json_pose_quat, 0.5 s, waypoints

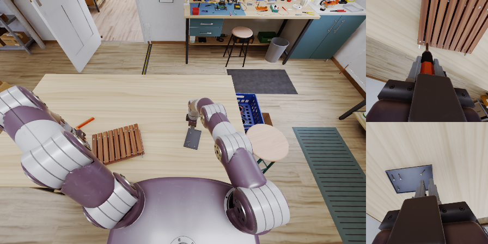R 565 -50 827, 0 0 -100, 98 -17 0, 12. L 324 511 991, -1 -1 -100, 33 -94 0, 31. Base. Camera 14 5 1713, 55 1 -83, 2 -100 0
{"right": {"position": [0.565, -0.050, 0.827], "rotation": [0.000, -0.766, -0.643, 0.003], "gripper": 0.012}, "left": {"position": [0.324, 0.511, 0.991], "rotation": [0.003, 0.986, 0.167, -0.008], "gripper": 0.031}, "base": [0.000, 0.000, 0.000]}

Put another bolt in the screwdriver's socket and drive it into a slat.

{"left": {"position": [0.323, 0.510, 0.988], "rotation": [0.003, 0.986, 0.166, -0.008], "gripper": 0.000}}
